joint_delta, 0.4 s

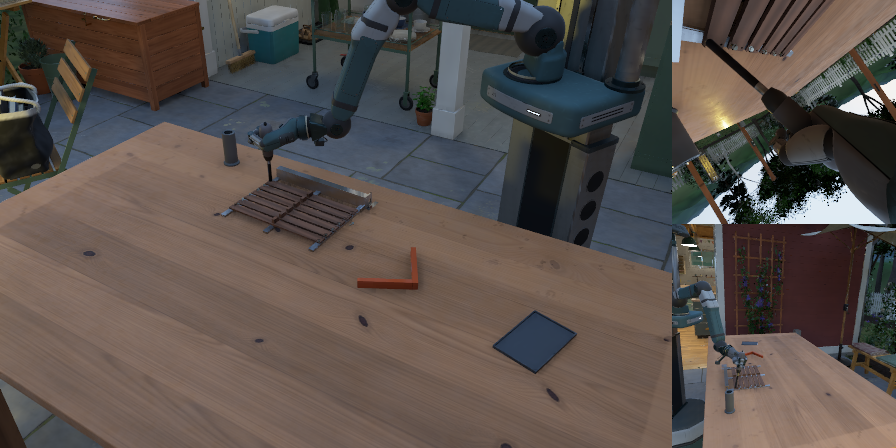R joints 31 68 93 -64 -107, 648 -402 171, 39 -92 8, 89 36 -29, 0, tips 35 64 103, 20 38 67, 6 36 68. Torso joints 710. Base. Camera 1239 1014 880, -43 -71 -55, -85 52 -1

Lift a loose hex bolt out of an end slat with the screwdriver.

R474509500488395500t500502499i501508490m500508490 B500500500
